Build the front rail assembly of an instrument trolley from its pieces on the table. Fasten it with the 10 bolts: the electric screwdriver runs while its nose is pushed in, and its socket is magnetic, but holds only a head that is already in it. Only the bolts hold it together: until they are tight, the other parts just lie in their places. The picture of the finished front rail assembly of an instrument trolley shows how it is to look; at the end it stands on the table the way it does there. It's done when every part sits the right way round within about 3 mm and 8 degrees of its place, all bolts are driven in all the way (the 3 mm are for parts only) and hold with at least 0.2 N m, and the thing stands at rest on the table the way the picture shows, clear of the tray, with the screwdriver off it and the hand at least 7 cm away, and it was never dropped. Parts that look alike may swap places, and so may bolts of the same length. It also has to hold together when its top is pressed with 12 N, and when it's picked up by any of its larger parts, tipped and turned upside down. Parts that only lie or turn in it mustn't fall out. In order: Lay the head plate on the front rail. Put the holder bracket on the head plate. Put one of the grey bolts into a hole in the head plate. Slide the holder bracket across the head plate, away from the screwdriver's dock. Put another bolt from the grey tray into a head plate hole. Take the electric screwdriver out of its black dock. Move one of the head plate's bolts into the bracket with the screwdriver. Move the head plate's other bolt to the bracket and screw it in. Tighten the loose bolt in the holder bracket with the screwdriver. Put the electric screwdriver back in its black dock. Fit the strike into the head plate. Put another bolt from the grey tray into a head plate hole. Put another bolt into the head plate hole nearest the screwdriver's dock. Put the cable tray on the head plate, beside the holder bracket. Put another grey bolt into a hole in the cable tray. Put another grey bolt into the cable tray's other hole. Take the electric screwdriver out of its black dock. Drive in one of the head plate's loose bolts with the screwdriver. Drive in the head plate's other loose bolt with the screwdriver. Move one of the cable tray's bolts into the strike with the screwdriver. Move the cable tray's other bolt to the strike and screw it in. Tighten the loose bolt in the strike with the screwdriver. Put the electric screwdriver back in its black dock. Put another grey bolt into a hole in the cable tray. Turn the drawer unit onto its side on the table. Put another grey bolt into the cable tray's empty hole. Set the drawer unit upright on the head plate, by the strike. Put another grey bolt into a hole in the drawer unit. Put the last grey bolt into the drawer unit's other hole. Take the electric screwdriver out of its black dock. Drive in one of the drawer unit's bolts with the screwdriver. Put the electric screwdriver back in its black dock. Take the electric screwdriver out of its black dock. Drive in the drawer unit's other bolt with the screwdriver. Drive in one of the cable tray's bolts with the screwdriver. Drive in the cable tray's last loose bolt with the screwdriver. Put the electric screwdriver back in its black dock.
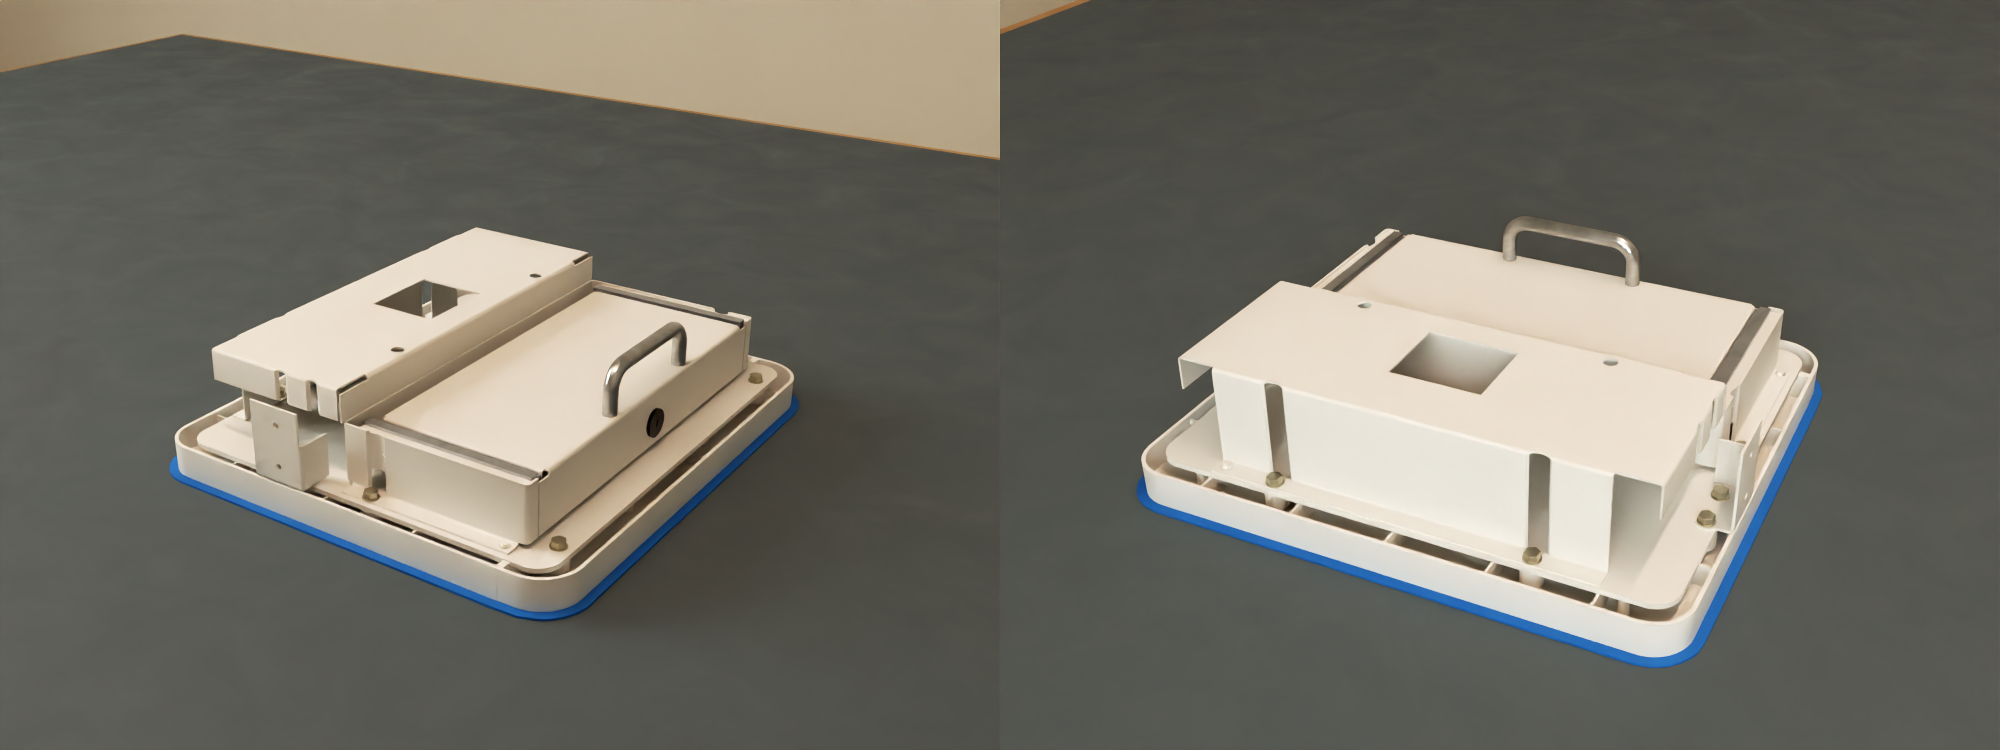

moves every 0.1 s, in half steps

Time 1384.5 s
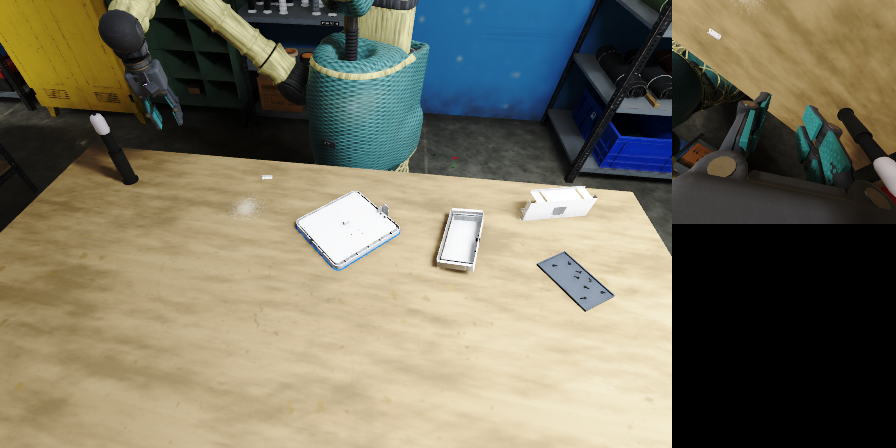C547 R391634468506599514403509477044e374575581

R588554492504516506500
R585558490502516506496
R582560492500514508500
R580564492498512508500e526480467
R579564490496510506500
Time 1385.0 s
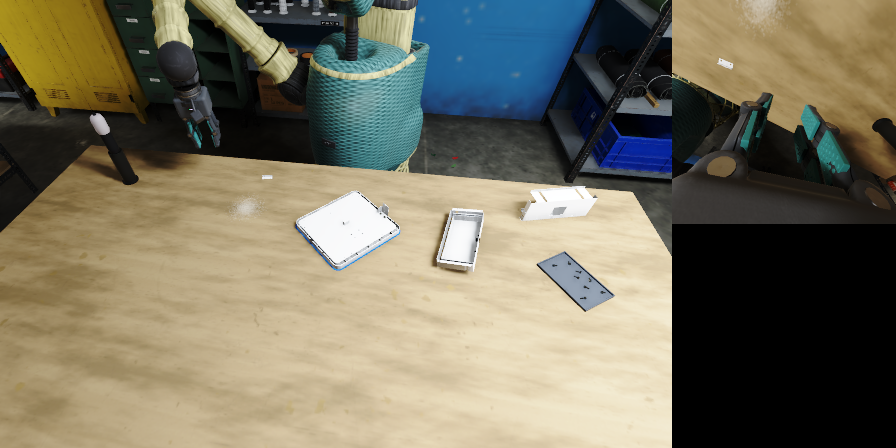C547 R414649466499599515400501490040e383568572

R581560490492508504500
R590550492490508504500e533480470
R596546496488506501503
R590552502488504499503
R580562506488504497496
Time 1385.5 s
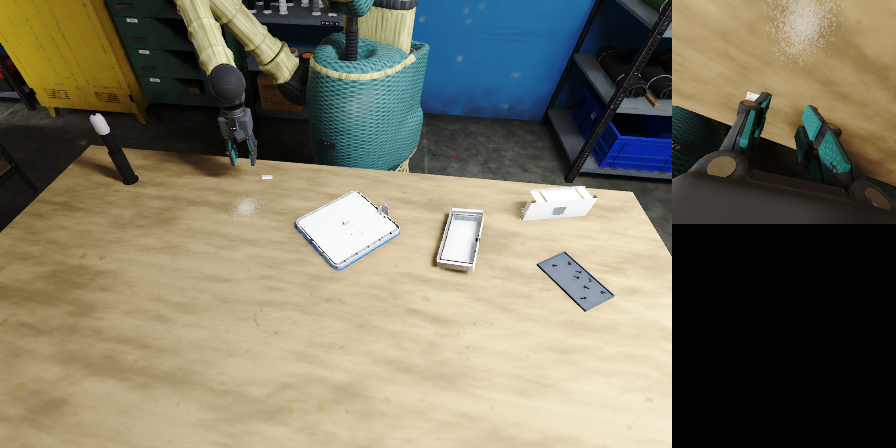C547 R438664465497600506400497497043e392562563

R570568505488504495500e515496469
R554562503490502496500
R528548499
R512530499
R502514498
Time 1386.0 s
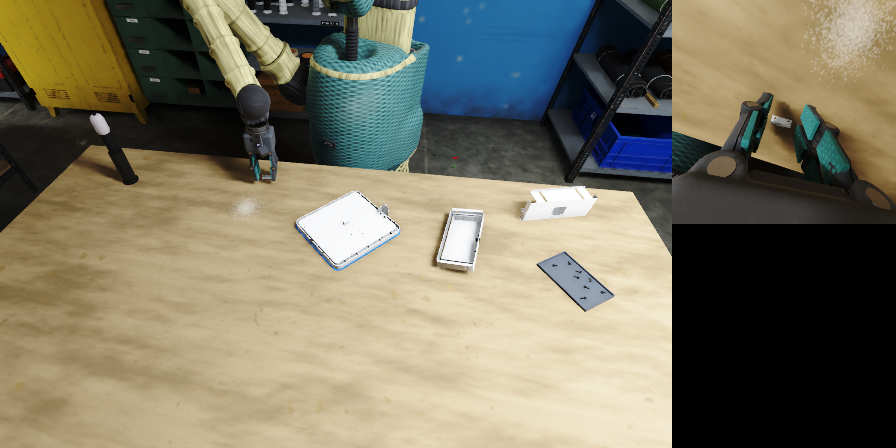C547 R449679466499600501400499499040e397561556

hold
R500500500500500498500
hold
hold
hold
hold
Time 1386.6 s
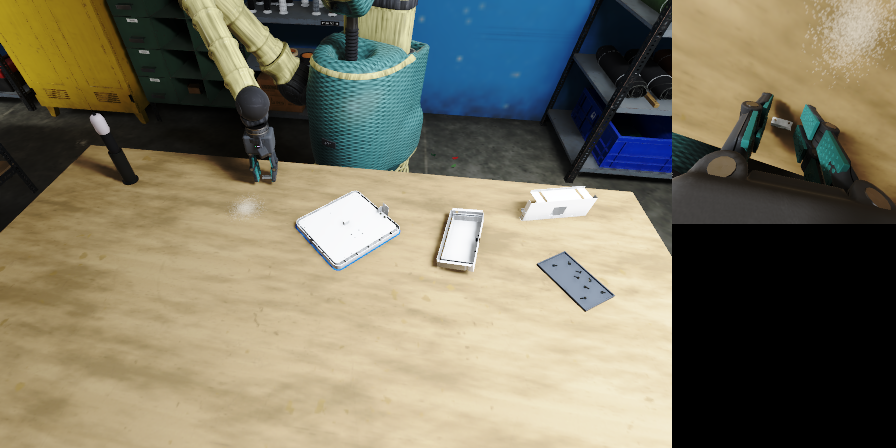C547 R449679466500600500400500499040e396561555

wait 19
R500500500
R498506502
R496512502
R498514502
R500514500
R500512498
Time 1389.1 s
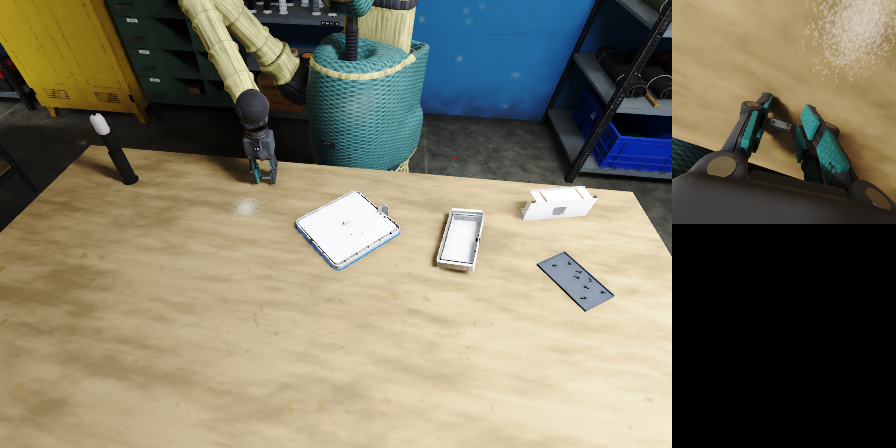C547 R448682466500600500400500499040e396562554

R500510498
R500506500
hold
hold
R500498500500500500493
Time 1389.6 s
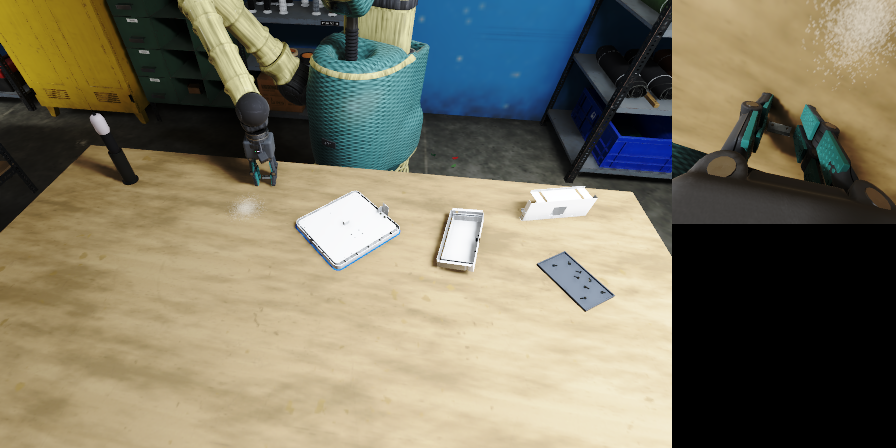C547 R448683466500600500400500499040e396562553

hold
hold
hold
R500500500500500500490
hold
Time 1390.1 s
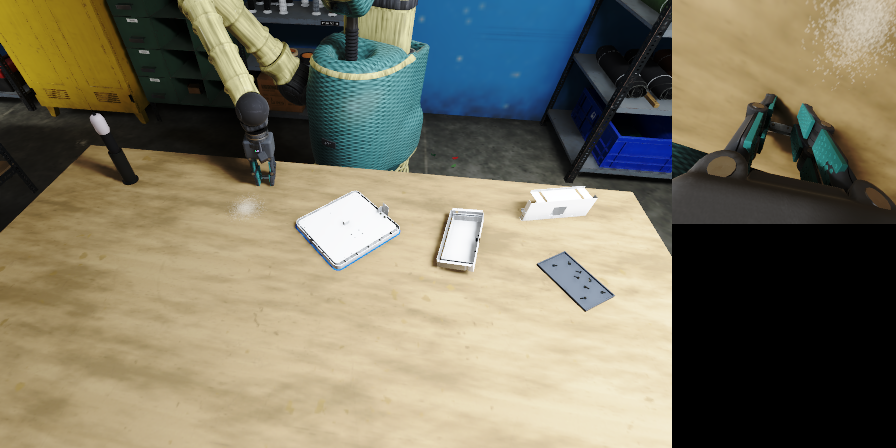C547 R448683466500600500400500499030e396562554

hold
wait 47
R502492500
R504478500e495498514
R504468500
R500466500
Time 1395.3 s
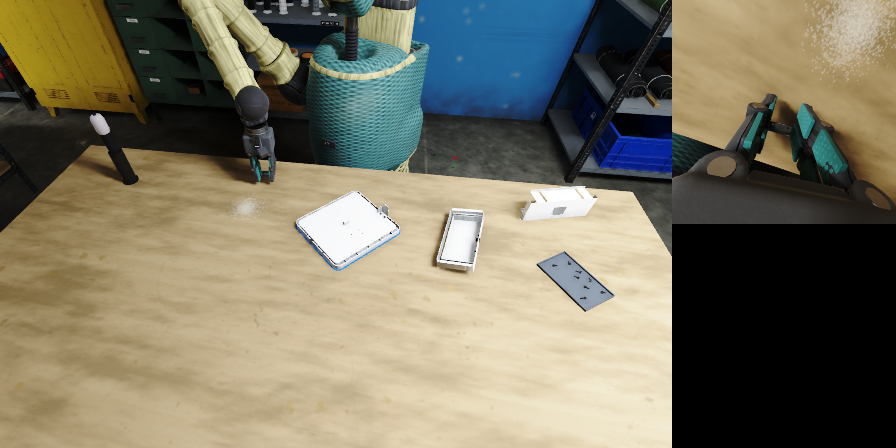C547 R449678466500600500400500499030e395561556

R498474500
R500488500
hold
hold
hold
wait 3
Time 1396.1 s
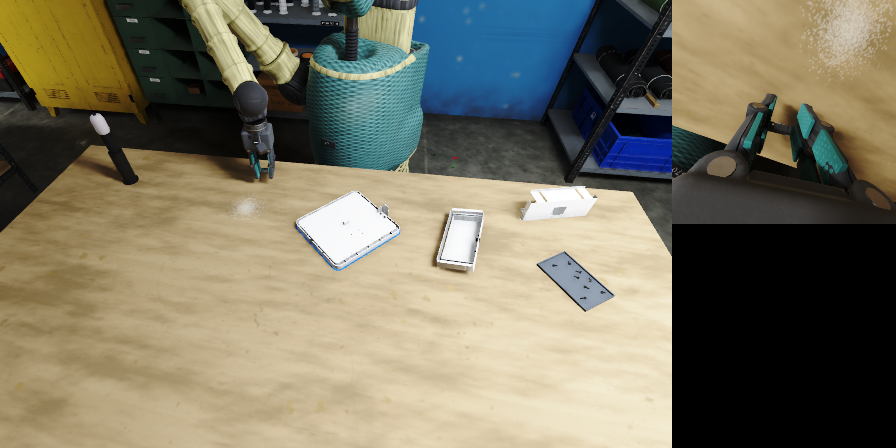C547 R449676466500600500400500499030e395561558

B499500500
B492500500
B480500500
B467500501
R504498502498498502500 B456500502
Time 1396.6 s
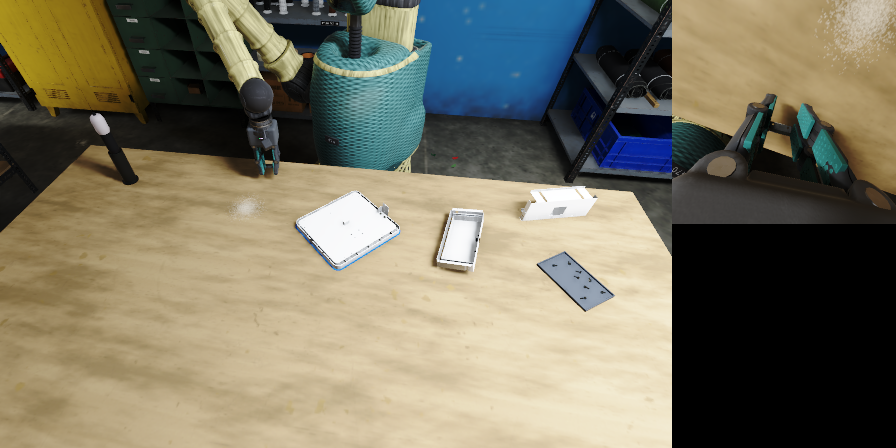C547 R453676473500600501400500499030e400561565

R504498500 B447500502
B441500501
B438500501
R500500500 B438500501
B441500501
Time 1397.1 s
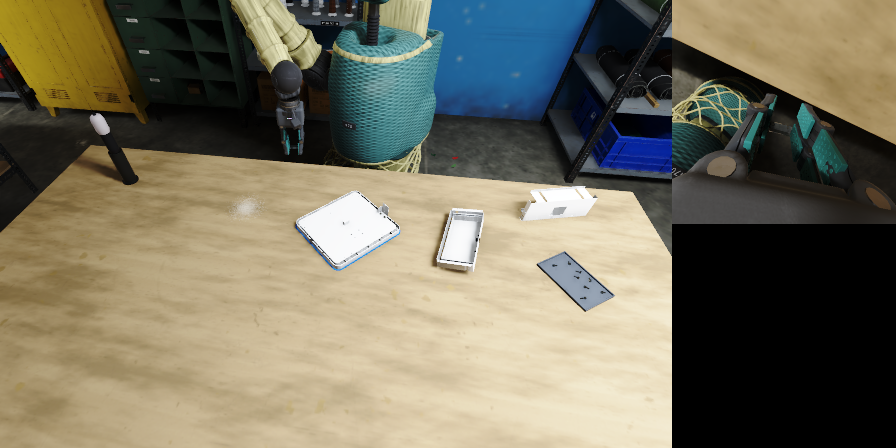C547 R470676499499600500400499498030e417561591

B448500501
B459500501
B471500501
R498502498 B483500501
B494500503
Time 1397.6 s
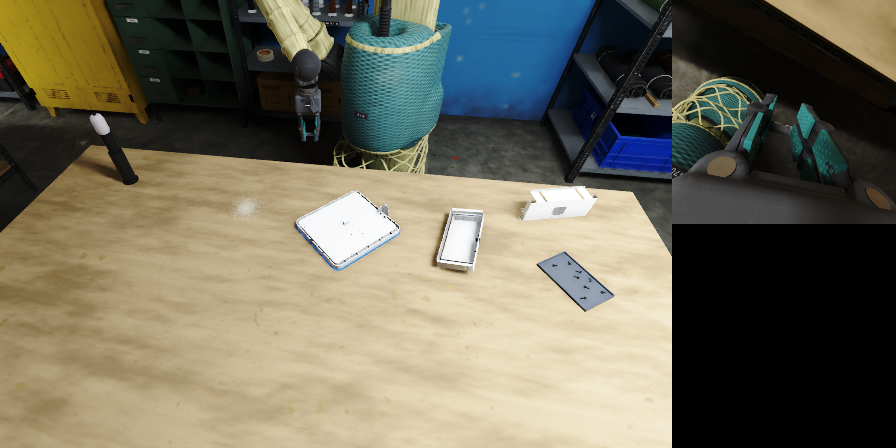C547 R481676516499600500400499497030e428560607

R504502494 B500500511
R517502487502496498500 B501500523
R531498479500492500500e509502470 B500500536
R539498476500490502500 B500500547
R539500478500490500500 B501500557
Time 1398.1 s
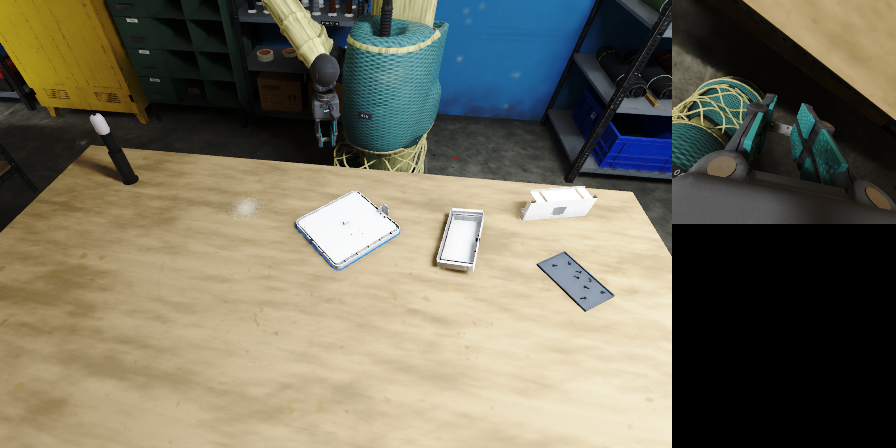C547 R499676506499600500402499482030e433560588

R539502482500490500500 B501500565
R533500488500492500500 B500500571
R530498491498494500500 B500500575
R522498495498496498500e507504486 B500500577
R514500499500496498500 B500500576
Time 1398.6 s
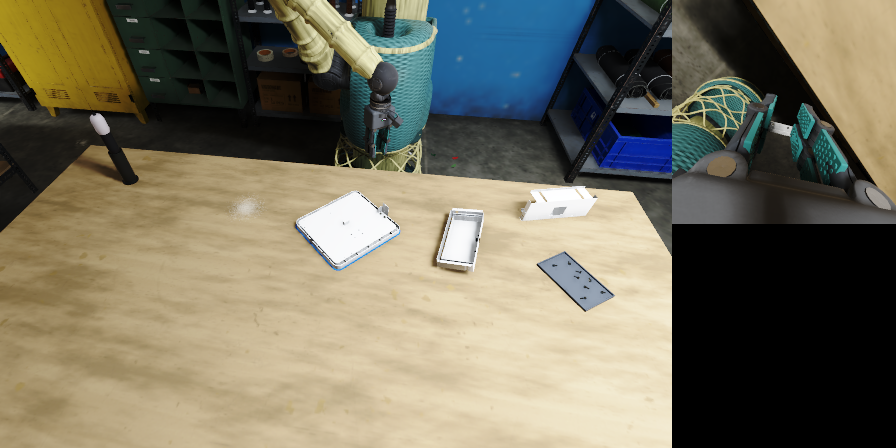C547 R540676493499600500413499450030e452560552

R502500500 B500500572
R494500502500502500500 B500500566
R484500501500504500500 B500500559
R476500501500506500500 B500500550
R468500499500508500500 B500500540
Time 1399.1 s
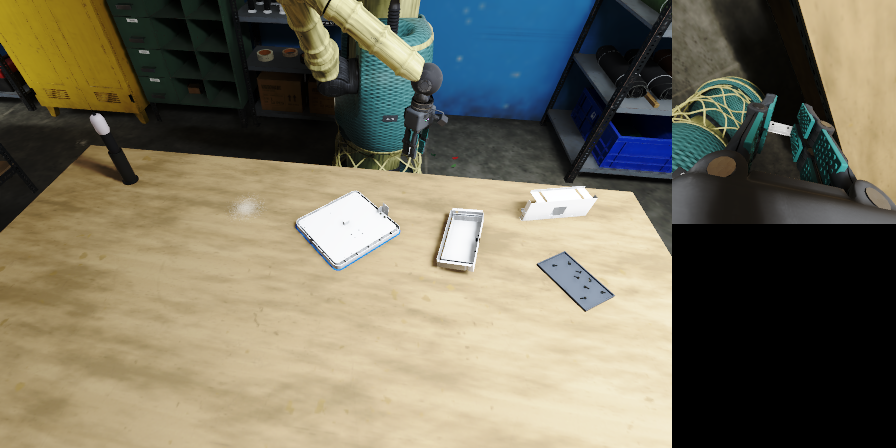C547 R568676493500600500426500432030e469560530

R462498496500508500500 B500500527
R456498496500508500500e461504514 B500500515
R454500496500510500500
R458500496500510500500
R470498499500508500500
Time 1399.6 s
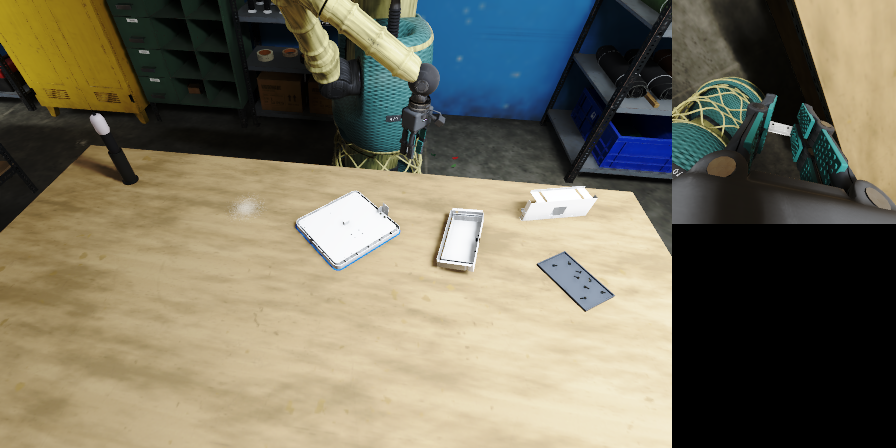C547 R564676493500600500424500435030e465561530

R482500499
hold
R498500500500500502500
hold
hold
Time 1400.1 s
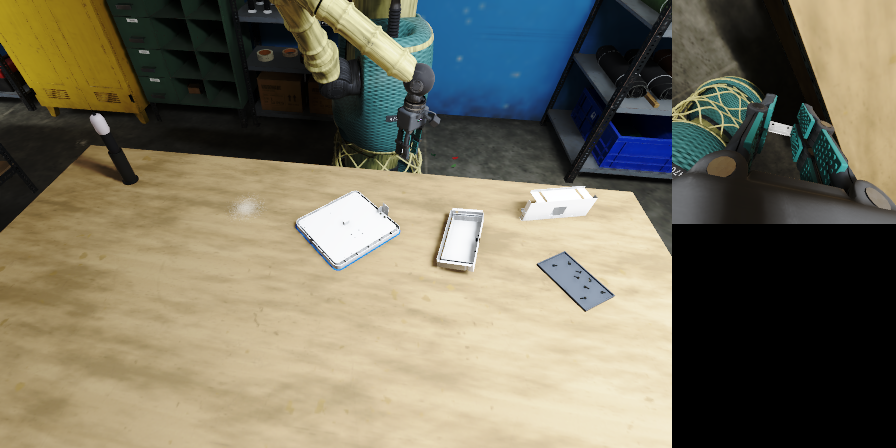C547 R561676492499600500423499436030e463561531

hold
R504500500
R500500500
hold
hold
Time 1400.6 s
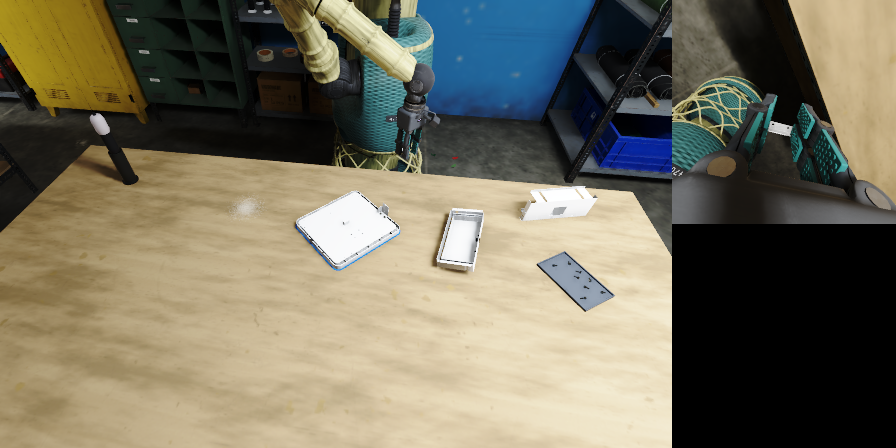C547 R561676492499600500423500436030e463561531

hold
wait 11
R498498498
R491492488
R477486475
R462478458
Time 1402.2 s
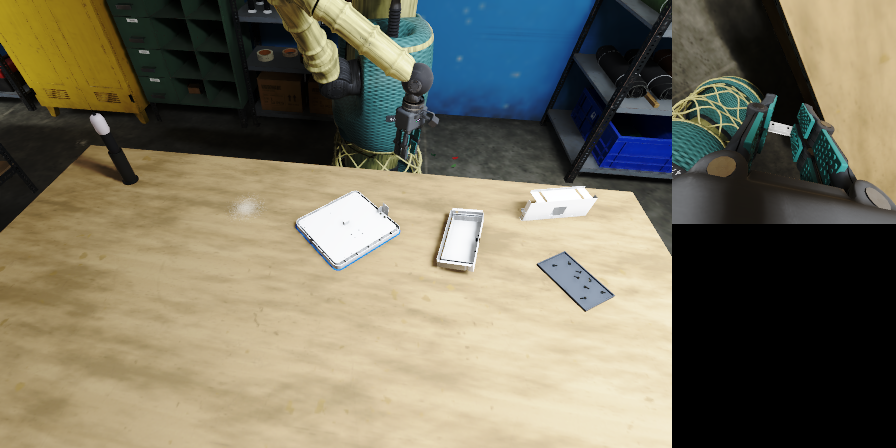C547 R559674490499600500423500436030e460561531

R449476444500502500500e452520502
R439482433
R435492425
R436494423498502502500e458528490
R434496423
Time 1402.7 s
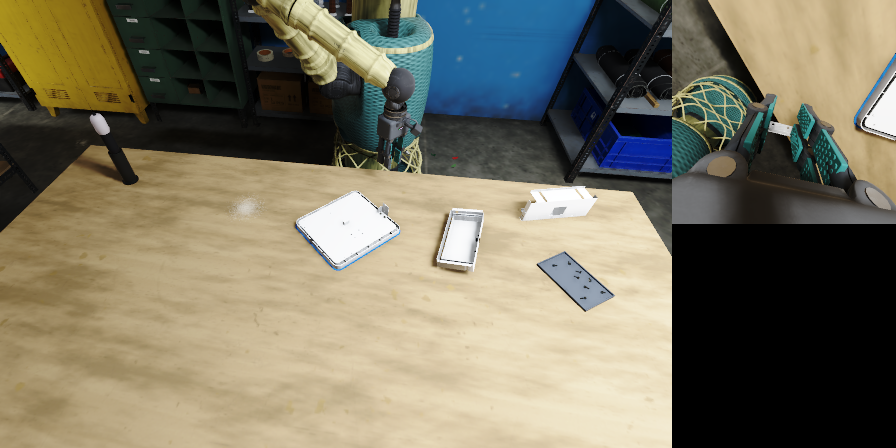C547 R543670471500600500422500437030e447568530

R434502423
R436506421500502502500
R436506421e475530483
R434504421
R432500421498502500500
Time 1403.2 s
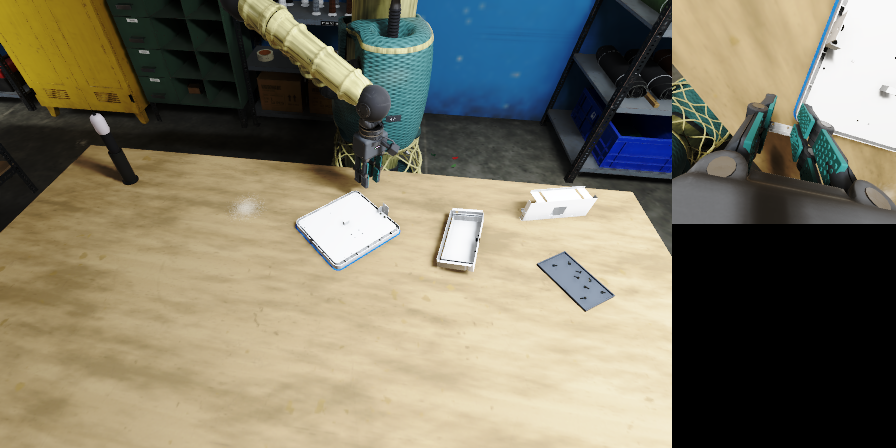C547 R525671450500600501422500438030e439577526

R434496421
R432496423498502502500e481528483
R433504427
R441516437
R456524450
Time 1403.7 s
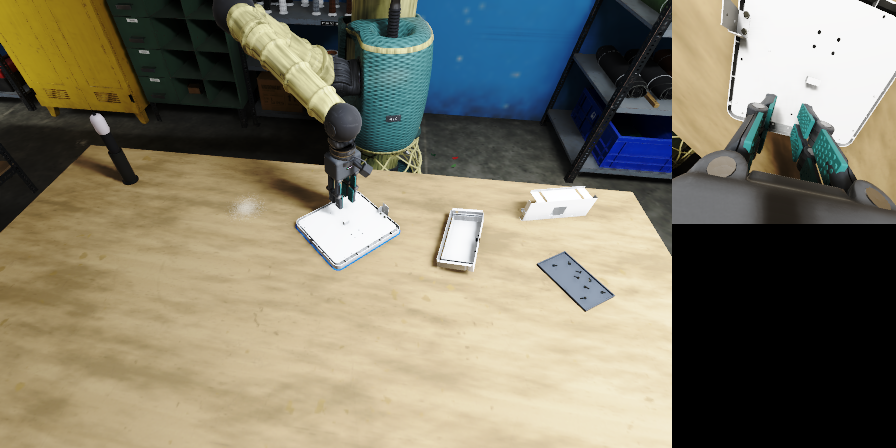C547 R507672430500600501421500439030e434584521

R481526473498502500500
R498526492
R504512498
hold
R502500500
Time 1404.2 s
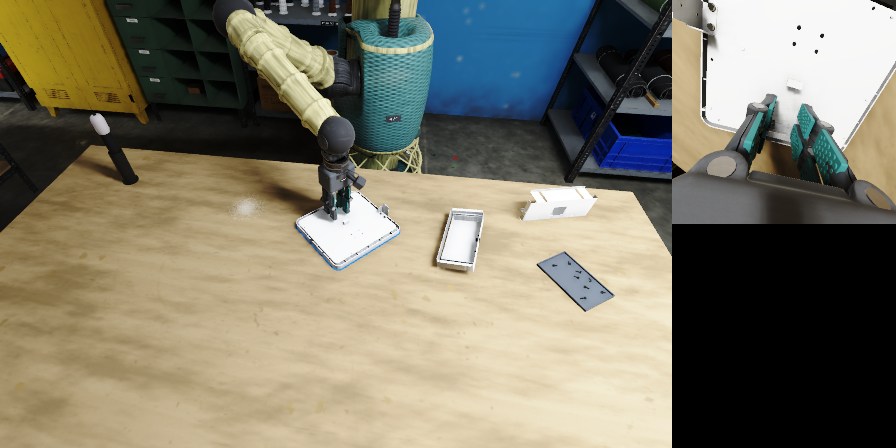C547 R504677426500600500420500440030e435586519

hold
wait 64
R500500500
R500504500
R498508500500502500500
R500510500
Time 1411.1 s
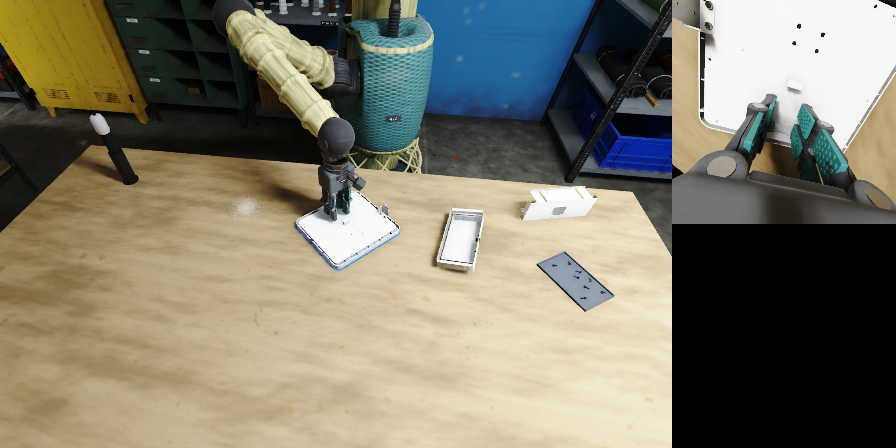C547 R504678426500600500420500440030e435586519

R502508500500502500500
R502506500e496506496
hold
R500502500
hold
hold
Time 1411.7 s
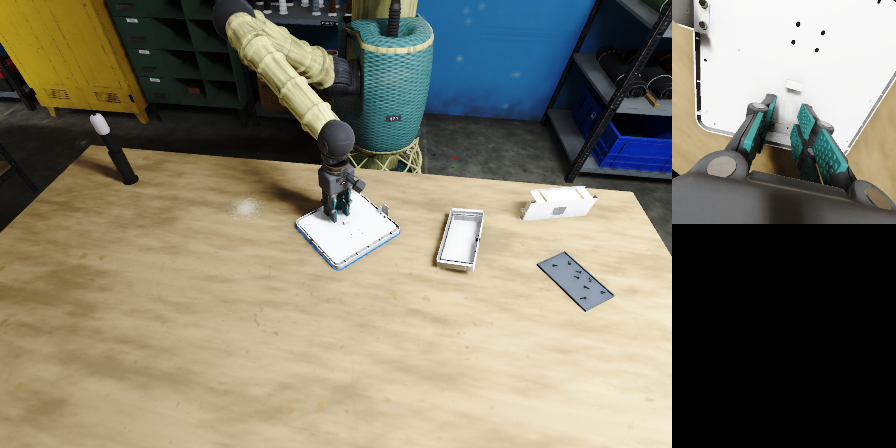C547 R504680426500600500419500441030e434587518

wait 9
R500502500500500500514
R500502500500500500505
hold
hold
hold
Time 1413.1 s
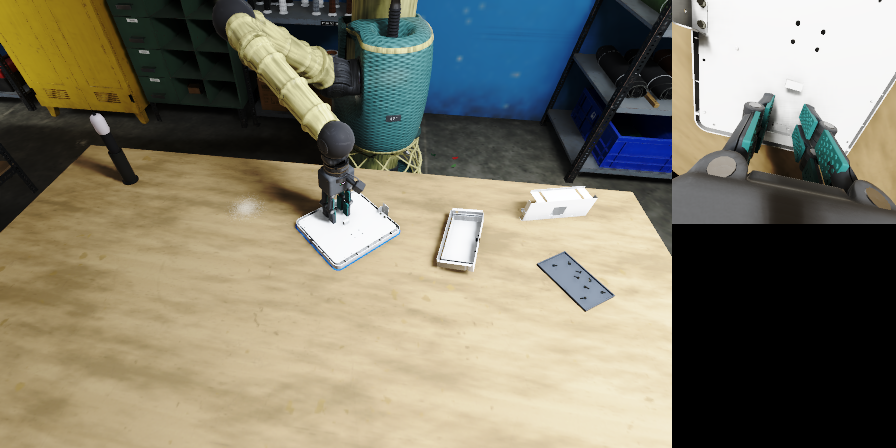C547 R504680426500600500419500441036e434587518

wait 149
R502496500
R502492500
R502484500
R500478500500500500503
R512472495502496498503
